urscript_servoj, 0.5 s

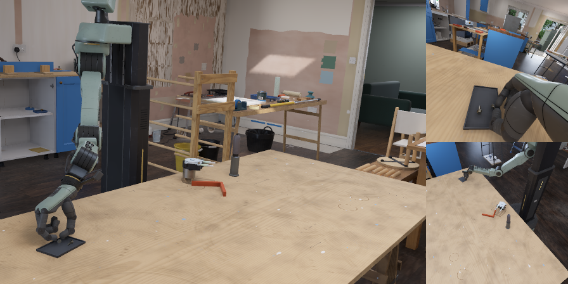R joints -51 45 53 -27 -63 71, 636 590 6, 9 33 -94, 99 -15 4, 0, tips 22 43 129, 25 70 131, 8 52 90, -13 48 80. Torso joints 505. Base. Camera 1357 1699 615, -77 -60 -22, -63 78 7
servoj([-0.8950, 0.7882, 0.9205, -0.4759, -1.1071, 1.2394])
rq_move(255)
set_thumb([0.022, 0.043, 0.129])
set_index([0.025, 0.070, 0.131])
set_middle([0.008, 0.052, 0.090])
set_ring([-0.013, 0.048, 0.080])
set_torso([0.505])
set_base([0.000, 0.000, 0.0000])

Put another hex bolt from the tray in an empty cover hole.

servoj([-0.8966, 0.7899, 0.9086, -0.4797, -1.0989, 1.2469])
set_index([0.024, 0.070, 0.131])
set_middle([0.008, 0.052, 0.089])
set_base([0.000, 0.000, 0.0002])
